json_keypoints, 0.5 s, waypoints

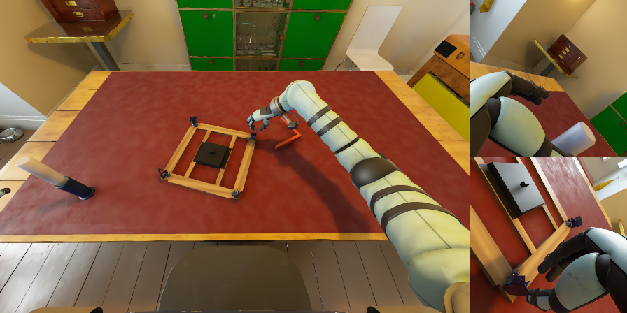R 606 -90 79, 18 1 -98, 12 99 3, 20, tips 13 23 105, 17 56 105, 3 56 105. L 314 548 207, 88 -48 -4, -48 -87 9, 81, tips 13 11 103, 18 -89 104, 3 -90 105. Base. Head 0 46. Camera 167 1 540, 55 0 -84, 0 -100 0
{"right": {"points": [584.4, -91.1, 197.4, 603.3, -109.5, 78.7, 608.0, -69.6, 80.0], "thumb": [12.5, 22.8, 104.8], "index": [17.4, 55.5, 105.3], "middle": [3.3, 55.5, 105.5]}, "left": {"points": [209.1, 605.3, 212.0, 290.2, 503.6, 212.1, 338.2, 591.5, 202.9], "thumb": [12.6, 10.7, 103.1], "index": [17.6, -88.7, 104.4], "middle": [3.4, -90.0, 105.0]}, "base": [0.0, 0.0, 0.000], "head": [-0.002, 0.802]}

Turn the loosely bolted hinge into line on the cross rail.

{"right": {"points": [589.9, -91.9, 164.9, 609.3, -110.1, 46.2, 613.9, -70.7, 47.5], "thumb": [12.9, 23.7, 104.2], "index": [17.4, 55.1, 105.7], "middle": [3.3, 55.4, 105.5]}, "left": {"points": [209.3, 605.7, 211.9, 290.3, 503.9, 211.9, 338.3, 591.8, 202.8], "thumb": [12.5, 10.8, 103.5], "index": [17.5, -89.0, 104.5], "middle": [3.3, -89.1, 104.6]}, "base": [0.0, -0.2, 0.000], "head": [-0.004, 0.802]}
